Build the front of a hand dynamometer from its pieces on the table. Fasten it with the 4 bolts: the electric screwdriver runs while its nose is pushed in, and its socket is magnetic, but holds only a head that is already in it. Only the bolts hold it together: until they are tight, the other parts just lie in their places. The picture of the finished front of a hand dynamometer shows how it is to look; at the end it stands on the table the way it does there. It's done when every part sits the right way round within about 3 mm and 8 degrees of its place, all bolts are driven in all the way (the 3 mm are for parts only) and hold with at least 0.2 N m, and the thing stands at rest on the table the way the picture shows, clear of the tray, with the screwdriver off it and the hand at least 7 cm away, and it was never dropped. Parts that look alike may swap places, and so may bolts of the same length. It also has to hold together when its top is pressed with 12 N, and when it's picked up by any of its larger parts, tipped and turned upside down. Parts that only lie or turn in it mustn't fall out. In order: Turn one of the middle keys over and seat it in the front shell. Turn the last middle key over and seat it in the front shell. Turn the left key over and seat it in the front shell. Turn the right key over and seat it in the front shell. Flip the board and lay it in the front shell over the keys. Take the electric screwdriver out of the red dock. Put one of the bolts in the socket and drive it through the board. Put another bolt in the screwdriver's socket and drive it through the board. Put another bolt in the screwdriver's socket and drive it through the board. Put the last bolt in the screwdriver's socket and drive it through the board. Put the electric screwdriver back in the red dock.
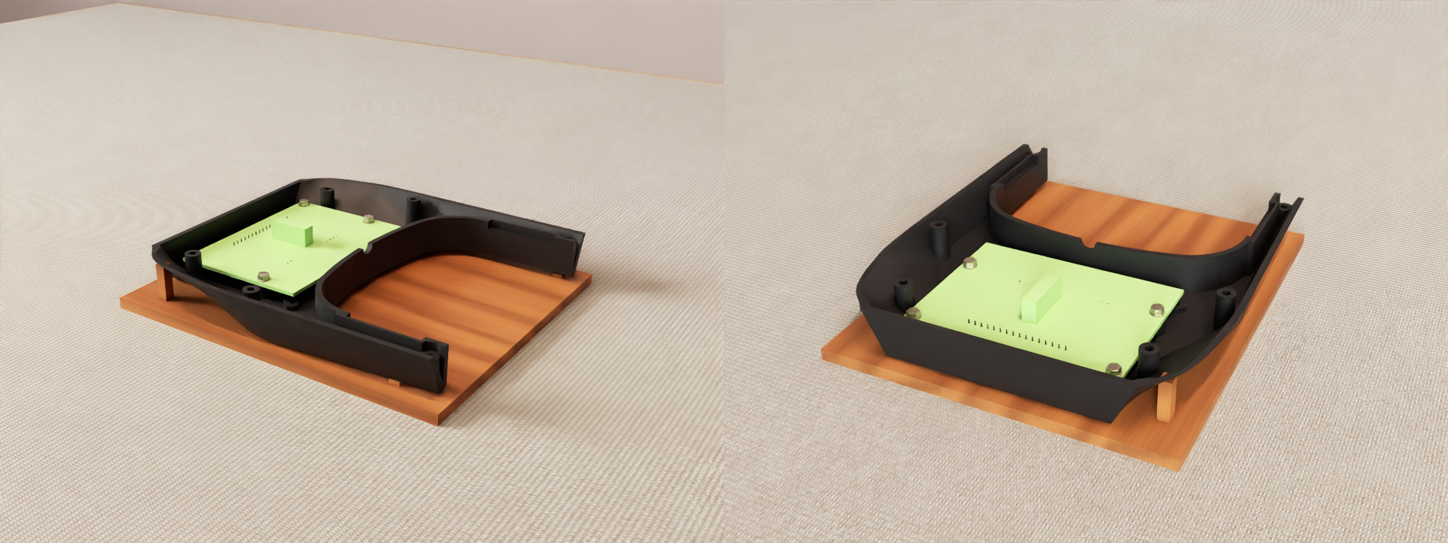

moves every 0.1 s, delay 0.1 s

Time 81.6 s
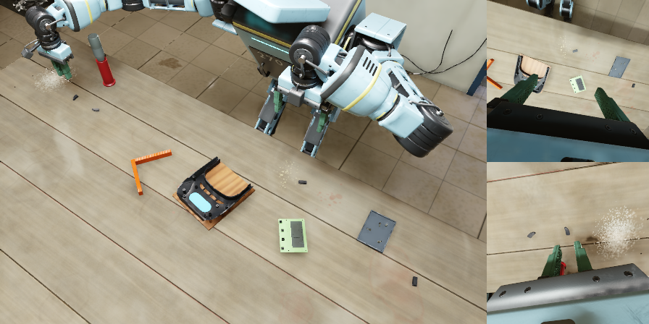C554 R342740521499600499411500546026e404690569 L534689421499600500583501444110e598669396

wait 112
L500499500
L500497500
L500496500e501495501
L501498500500502500500
L502502500500505500496e506495502
L503510501500508500500e511496502
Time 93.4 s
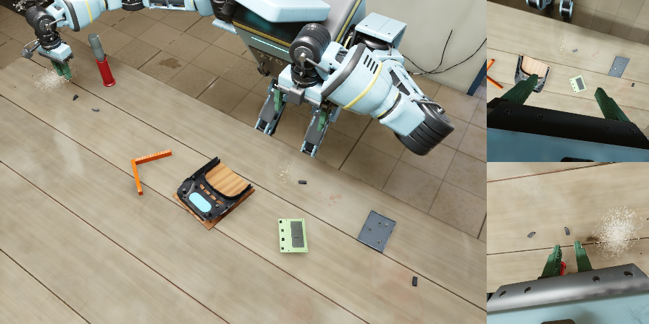C554 R342739521499600499411500546026e404690569 L534687422499600500582501443110e598668396

L505518502500511500475e514499502
L506529503500514500500e517502502
L507538504500517500460e519506502
L508540504500518500466
L508541504500518500460
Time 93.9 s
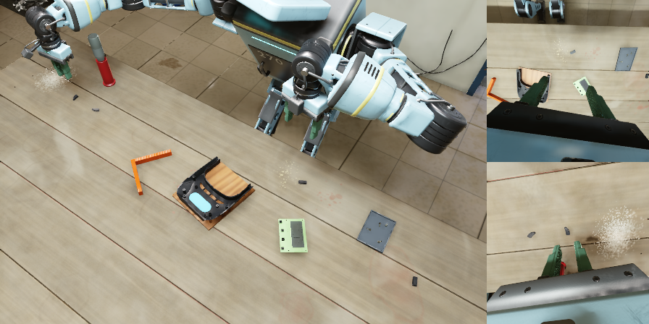C554 R342740521499600499411500546026e404689569 L537700423500600500567501425067e606668398

L507540504500518500500
L506540504500518500487e511519501
Re500501500 L507541504500518500500
L508542504500518501500e512520502
Re499505500 L509542505501518500500
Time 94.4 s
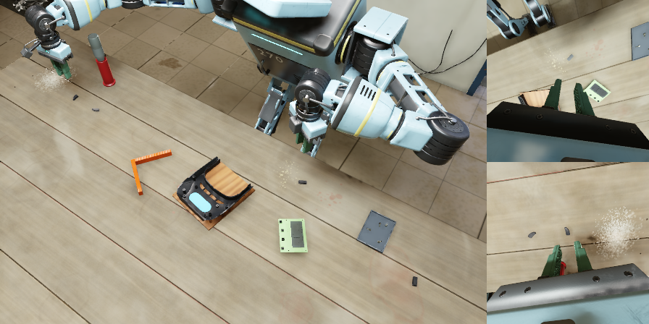C554 R342739521499600498411500546026e404688569 L541722425500600500537500407025e612680398

L508537505500518500500
L508540505500518500500
L507542504500517500500
L505538502500515500500
L504534501500512501500
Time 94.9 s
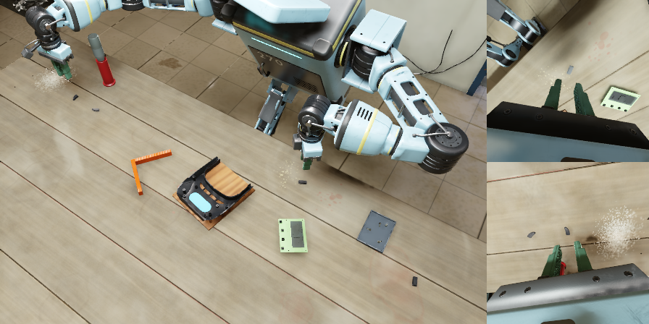C554 R342740521499600499411500546026e404690569 L545745427500600501504501400025e617691399

L503528501500508501500
L503522501500505500500
L502514501
L500508500
hold
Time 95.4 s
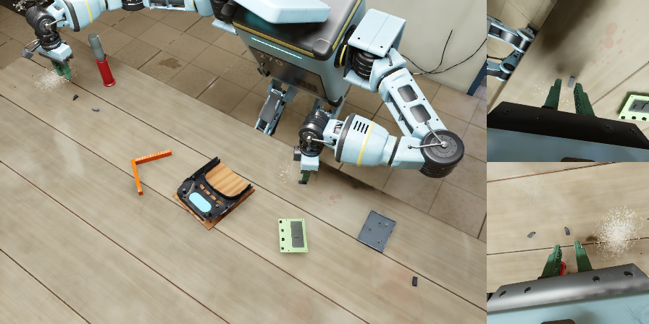C554 R342740521499600499411500546026e404690569 L547759428500600501490501401025e619697401

L500501500
hold
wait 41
L500500500500500500503
L499502498
L498505497500501500493
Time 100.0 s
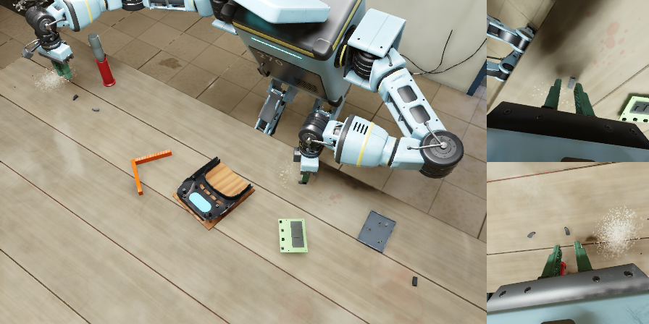C554 R342740521499600499411500546026e404690569 L547760428500600501490501400028e619698401

L498508496
L498510496
L498509497
L499508498
L499505499
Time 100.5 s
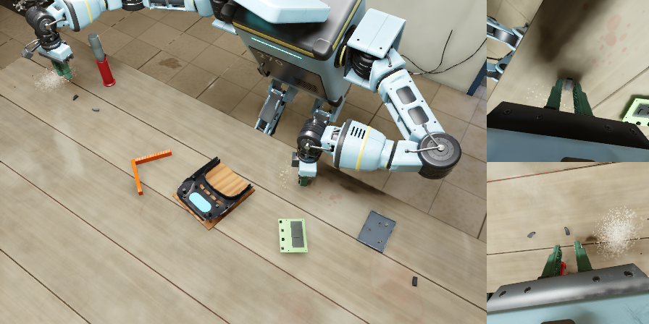C554 R342740521499600499411500546026e404690569 L546764426500600501489501401021e618700401

L499503500
hold
hold
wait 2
L500500500500500500497
hold
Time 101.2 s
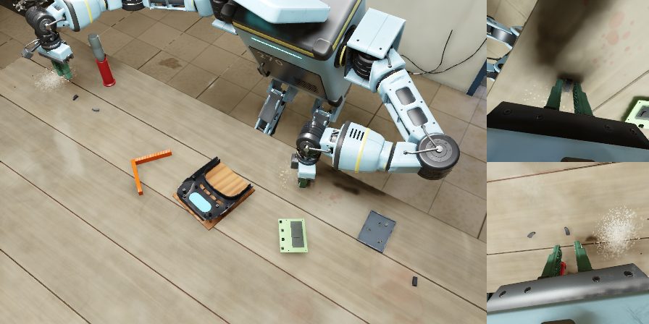C554 R342740521499600499411500546026e404690569 L545766426500600501489501401021e618701401

L500500500500500500497
hold
L500500500500500500497
hold
L500500500500500500497
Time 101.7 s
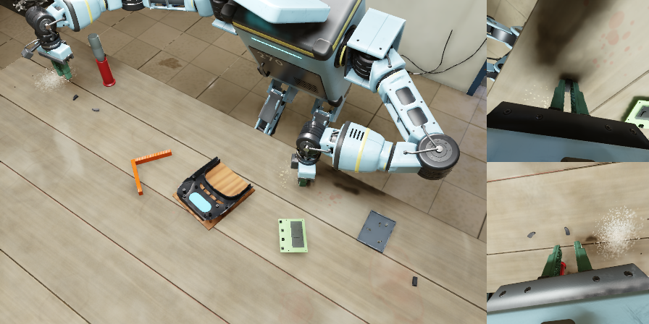C554 R342740521499600499411500546026e404690569 L545766426500600501489501401012e618701401

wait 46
R501500500
R505498498499500498500 L500497500
R510495495498500496500 L500494500
R518490491496500494500 L499490500500500501500
R525486487494501491500 L497486501501501502500
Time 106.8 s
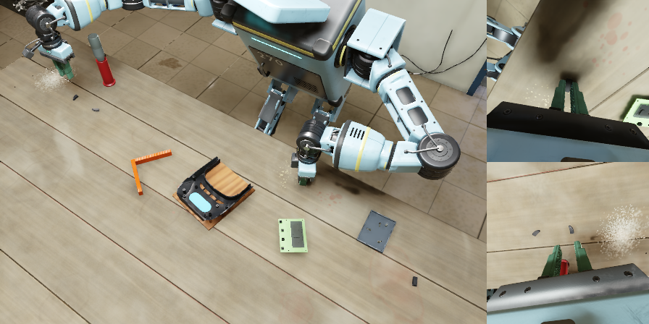C554 R345738520503600497411504546026e404690570 L545764426499600501489501401011e618700401

R532483484492501488500 L492481503502502503500e499489498
R537480482491501487504 L487478505504502506500
R541479482491501486500 L480478509506503509500
R544481481491500485504 L476479512507504511500
R544484480490501484500 L472478513508505513500
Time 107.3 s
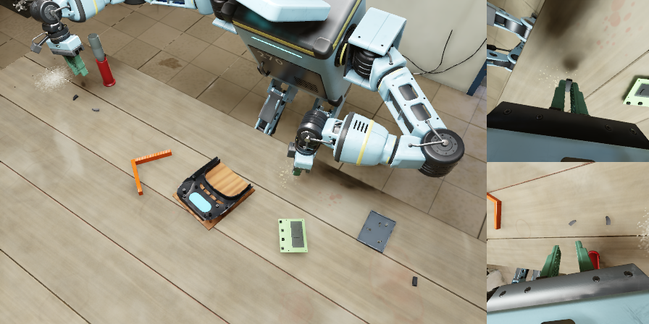C554 R365728511525595481416531545034e406687574 L538753429488599508485507401011e618696400

R545487478490501484503 L470478513509506515500
R545488478491501485500 L469479514509505515500
R544489478491501485500 L469480514508505515500
R543489478491501484500 L469480514508505516500e494501497
R542488478490500484500e502501506 L469480515508505516500
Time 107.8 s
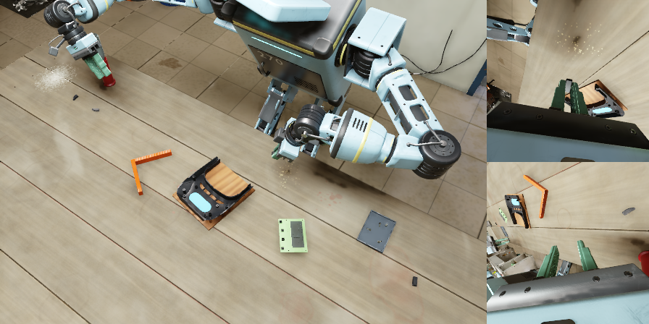C554 R389721499549580466430560538037e408687579 L522741436464590526472516405011e615696399

R543487479490500485500 L469478515507505516500
R543486480491501485504 L469478514507504516500
R544489480491501484500 L469480513507504516500
R542488479491501484497 L469479512507504516500
R541487480491500484500 L469479513506504516500
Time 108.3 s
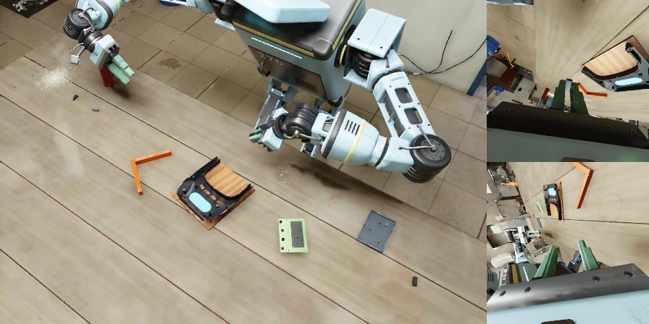C554 R412714488568556454450583527041e409687583 L505730444443571540459518411011e609699398

R541486479491500484500 L468479513506503516500
R541486478491501485500 L468478513506503517500
R541485478491501485500 L469477513506503517500
R541484479491500485500 L469476514506502517500
R540484479491500485500 L469477513506502517500e478513502
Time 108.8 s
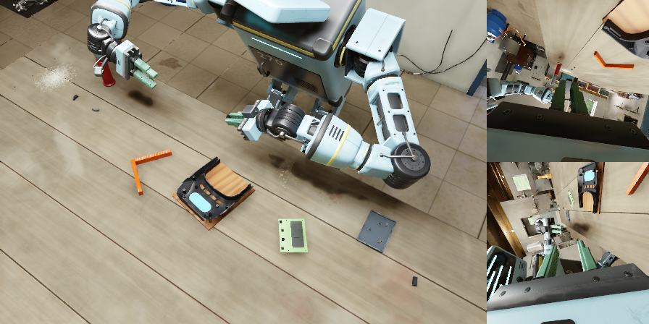C554 R435706477580527447476596512037e409689582 L487718451427546551449513415011e600706398

R538485481492500486500 L469478513506502517500
R535487483493500488500e496507488 L470478512505501517500
R531490485495500491500 L471478512505501517500
R526493486496500494500 L473478511505501516500
R520497488 L477481510505500514500
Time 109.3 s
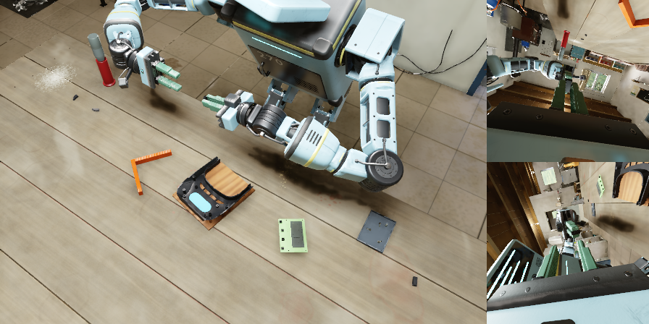C554 R454700467584502446497600500037e407694575 L471705458419516557443504418011e586714400

R514499490 L482485508504500511500
R509500494500500499500 L487488506502500508500
R506501497 L492492504501500506500
L496497501
R501500499 L499499500
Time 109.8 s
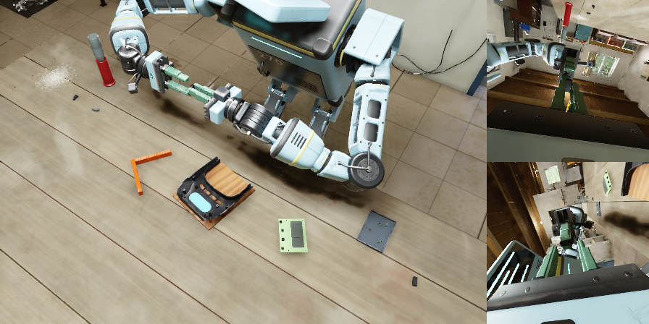C554 R460699464584500446500600499037e405697570 L463699461418500557443499418011e577721404

hold
hold
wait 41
R500500500500500500503
R501501499
R503501497500501499497
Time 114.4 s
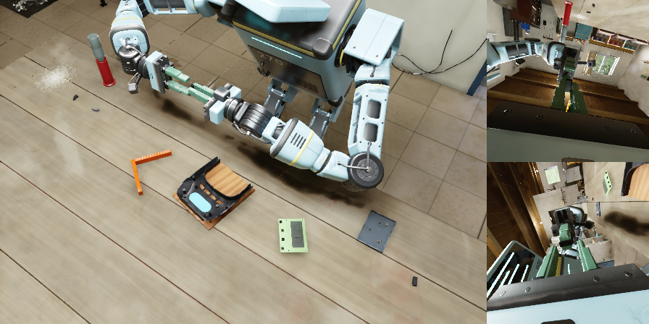C554 R460699463584500446500600499039e405697570 L463698461418500557443499418011e577721404

R505500496500501498500
R505499496500501498497
R505500497
R504500497
R503500498
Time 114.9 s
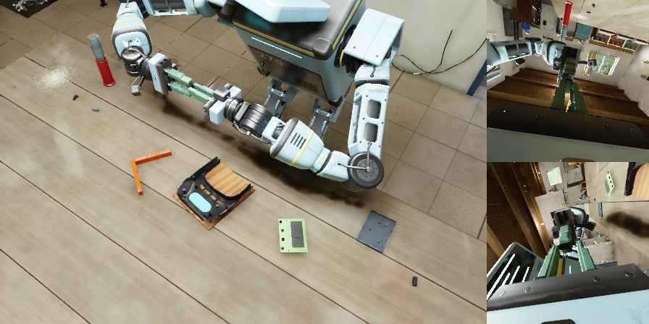C554 R462699462583498444502600499033e405699569 L463698461418500557443499418011e577721404

hold
R501500499
R501500499
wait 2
R501500499500500500495
hold
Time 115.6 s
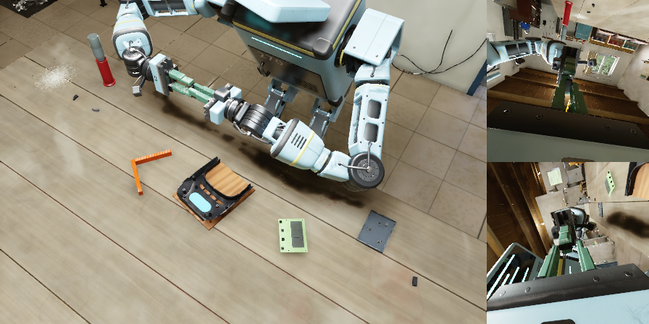C554 R463699461583498444502600499033e405699568 L463698461418499557443499418011e577721404

R501501499500500500495
hold
R501501500500500500495
hold
R501500500500500500495
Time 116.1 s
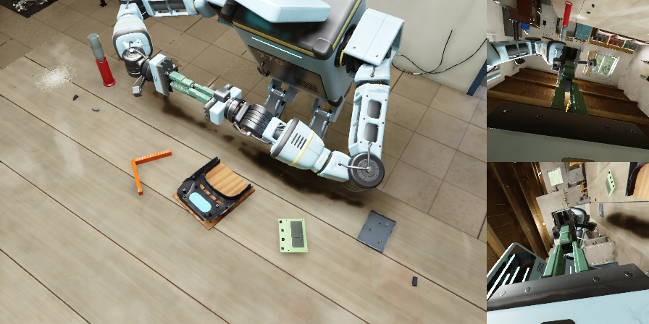C554 R463699461583497444503600498020e405699568 L463699461418500557443499418011e577721404

hold
R501499499500500500495
hold
R501499499500499500497
hold
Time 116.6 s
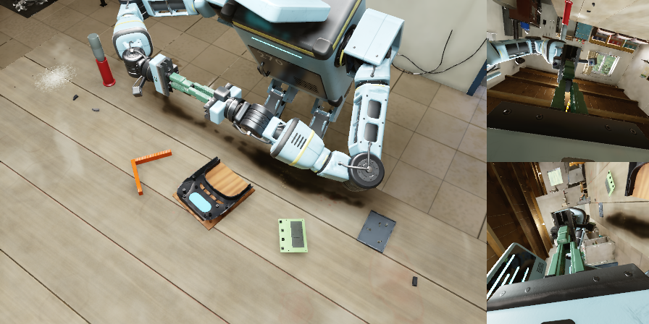C554 R463700461583497444502600499010e405699568 L463698461418499557443499418011e577721404

R502498499500500500497
hold
R502498500500500500497
hold
hold
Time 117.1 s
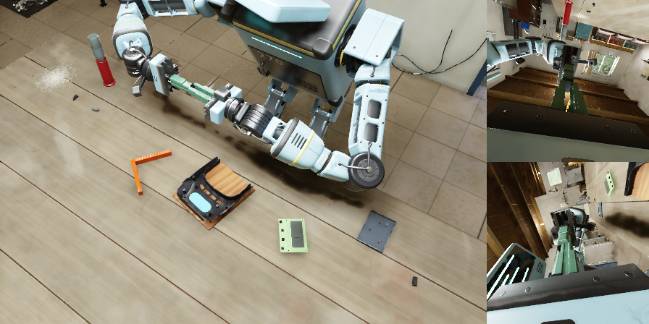C554 R463700461583498444502600499000e405699568 L463698461418499557443499418011e577722404

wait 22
R501500499499500500538
hold
hold
R502498500
hold
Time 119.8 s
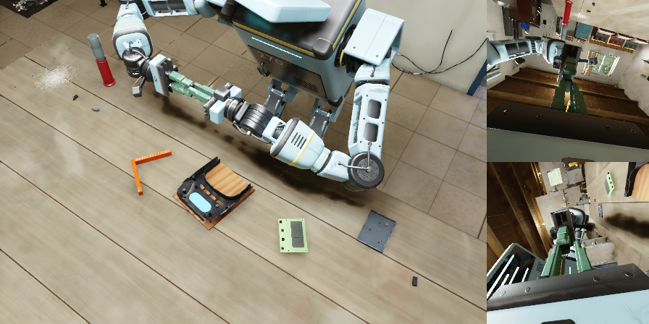C554 R463700461583497444502600499033e405699568 L463698461418499557443499418011e577721404

L499502501
hold
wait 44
R501499499
R501498498501500501500
R502497497
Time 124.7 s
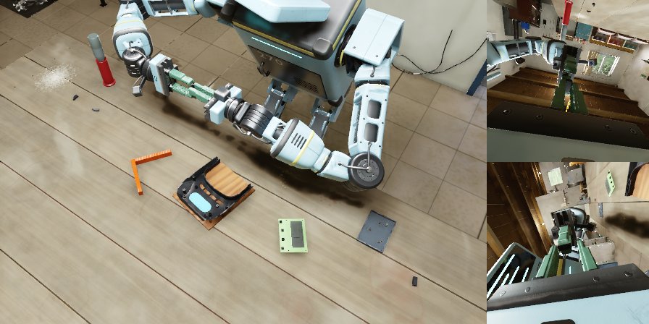C554 R463699461583497444502600498038e405699568 L463698461418499557443499418011e577722404

R501499498500501502500
R500499499
hold
R500500500
hold
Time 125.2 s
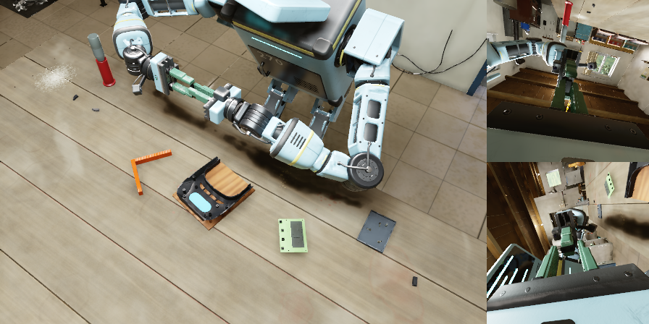C554 R463698460583499443500600499038e405698567 L463699461418500557443499418011e577721404

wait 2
R500500500500500500495
hold
R500500500500500500495
hold
R500500500500500500495
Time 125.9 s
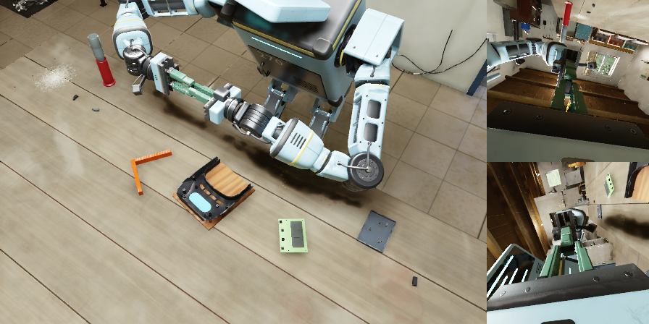C554 R463698460583499443500600499029e405698568 L463699461418500557443499418011e577721404

hold
R500500500500500500495
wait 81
L500500500500500500507
hold
hold
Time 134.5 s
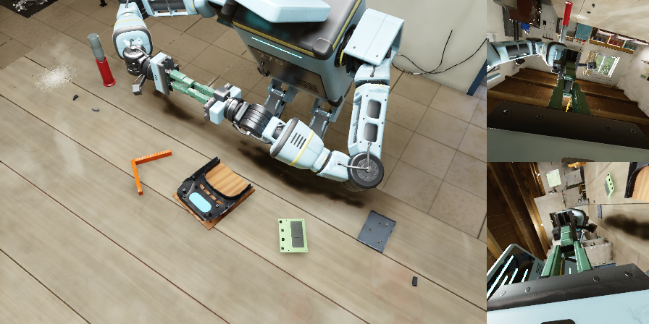C554 R463698460582499443500600499026e405698568 L463699461418500557443499418018e577721404

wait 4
L501500499
L503499498
R497501502 L507499496
R495502503501500501500 L511500493
R494504502502500502500 L517502488501500498500
R495507499504500504500 L522504484502500495500e526496495
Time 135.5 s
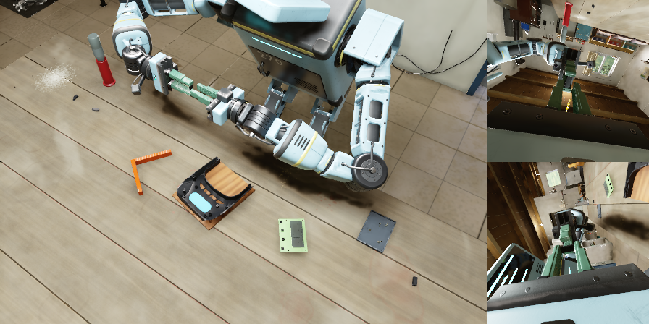C554 R462699461583500444499600499026e405698568 L466698459418500557443499418018e580722404

R498512494507500507500 L525507480502500492500
R501517489509500510500 L528509477503499489500
R503520484510500512500 L532512474504499486500
R505522482511500513500e494490474 L534514472504499484500
R506523481512501514500 L535515472504498483500e539482500
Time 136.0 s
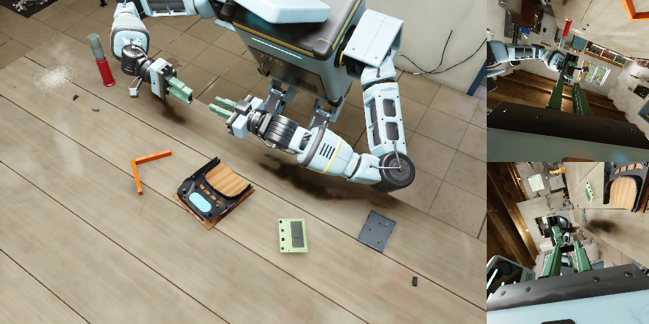C554 R462706457581519445485598512026e404696563 L480703448418511556445513417018e598718402

R506522480512501514500 L536515472504497483505
R505522480512501514500 L537516473504497483500
R505522481512501514500 L537517474505496483500
R504521481512501514500 L536515473504495483500
R504521481512501514500 L536515472503495483500e529480506
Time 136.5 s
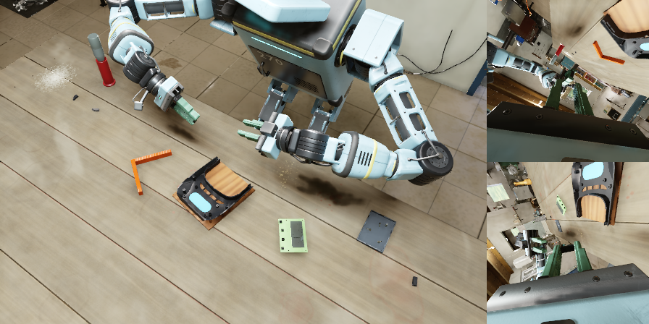C554 R465718446572551452461586533026e402689546 L500711433422532553458536417023e619710404

R505521481512502514500 L536515471503495483500
R506521481512502514500 L536515470504494483505
R506520482511501515500 L535514471503493484500
R505520483511501515500 L535514471503493484497
R503520483511502514500 L536514471503493484500e518484509
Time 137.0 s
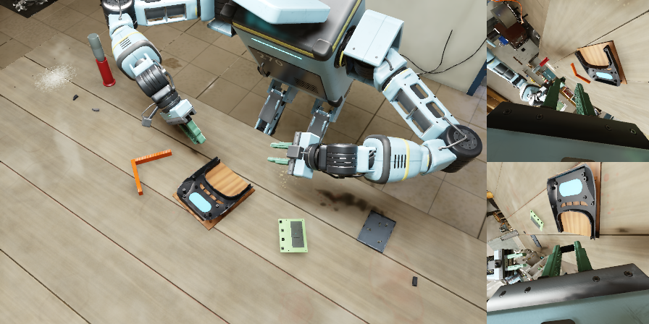C554 R468730436553577465442563551026e405681524 L520719417429552548481551416028e633700408

R503521483511502514500 L538514471502492484500
R504520482511502515500 L538513470501491484500
R504521482511502515500 L537513470501491484500
R504520482511502514500 L537512471501490485500
R504521483510502514500 L537512471501490485500
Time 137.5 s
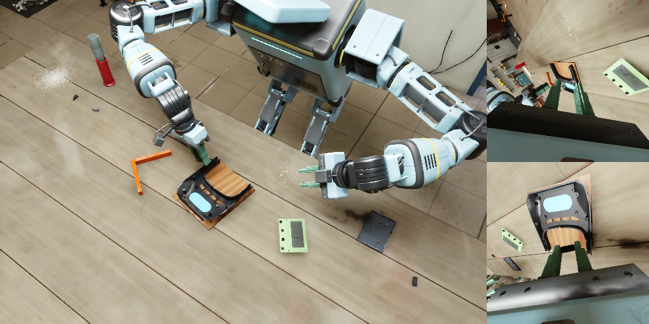C554 R470741426529594482431533564026e416675502 L540726401440570540510556418025e642694413

R503520484509502514500 L537513471501490485500
R502520486509502513500 L537513470500489485500
R502519489507501511500 L537513472500488485500
R502518492505501508500 L537511473499488486500
R501516496503501504500 L537511473498488487500
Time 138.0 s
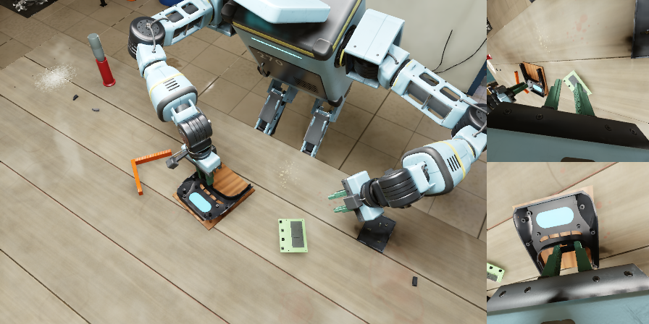C554 R471752418505600498428505570026e433675484 L561733385454584531542550424025e646691417

R501512498501500502500 L537512472498488487500
R500508500 L537514471498488487500
R499504500 L537515471498487487500
L538515472497487487500
R500500500 L538515473496487488500
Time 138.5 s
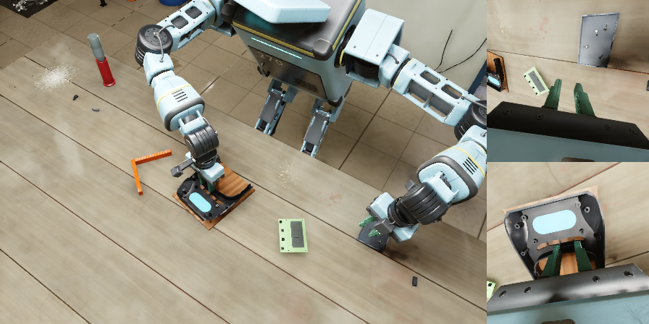C554 R471758417500600501429499570026e437678480 L581740370470594519569535436025e647690418

L538516473496487488500
L537517472496487489500
L535517471495487489500e497500497
L534516472494487490500
R500500500 L529516476495489491500
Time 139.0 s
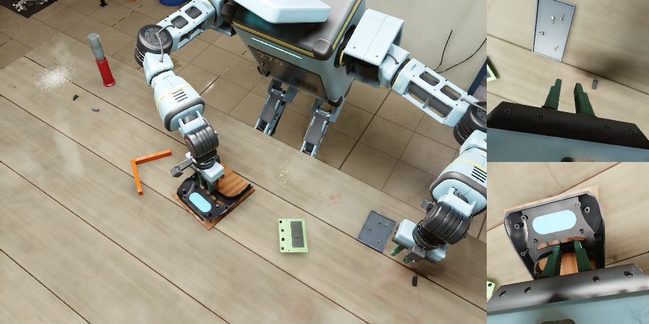C554 R471758417500600501429499570026e437679480 L602749355488599507588514454025e647691417

L524518482496491493500
L516517487497494495500
L509514492498497497500
L503509496
L500506499
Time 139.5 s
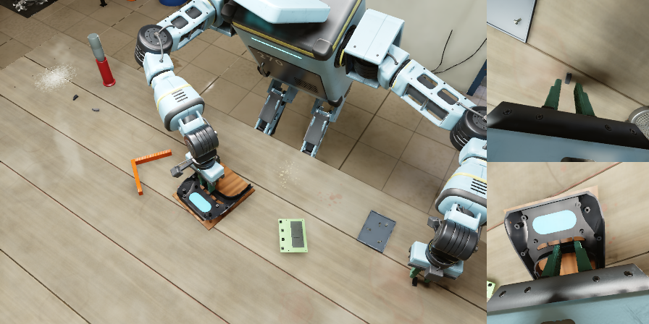C554 R471758417500600501429499570026e437679480 L613758346499600500594501467025e645693416

hold
hold
hold
hold
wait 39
R500500500501500500500
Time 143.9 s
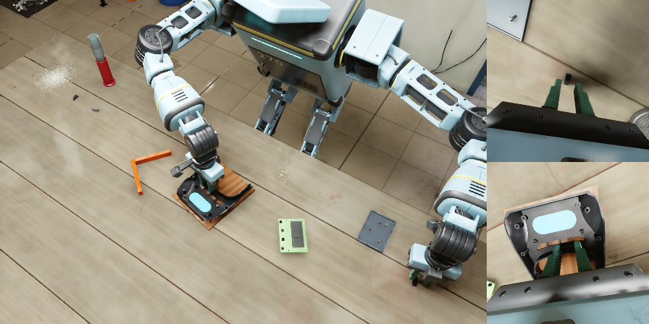C554 R471758417500600501429499570026e437679480 L613759346499600500594501467025e644693415

R499501498501500501500
R498503496502501501500
R498506496502501502500
R498508497502500502500
R498509498
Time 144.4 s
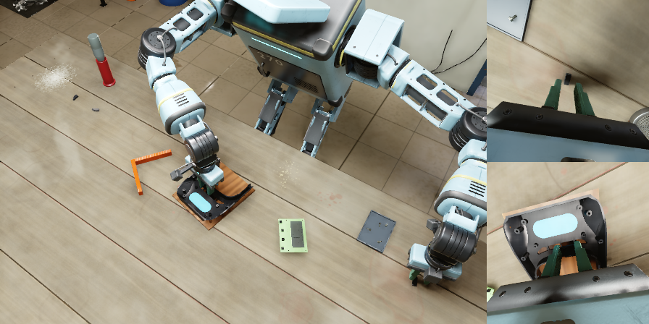C554 R471760415498600504429496571026e439680479 L613759346499600500594501467025e644693415

R499509500
R500506500
R500503500
hold
hold
hold
